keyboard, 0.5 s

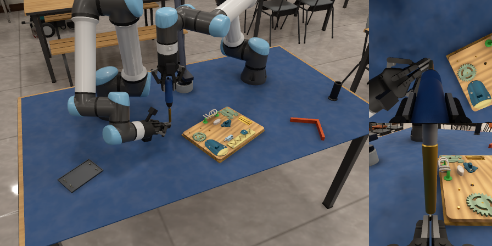R -76 843 1027, 68 35 64, 69 0 -73, 2. L -59 648 1043, 0 100 0, 96 0 26, 32. Camera 925, 0 63 78, 100 -1 0

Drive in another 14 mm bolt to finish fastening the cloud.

R> x2 L> r1 s3 q18 x32
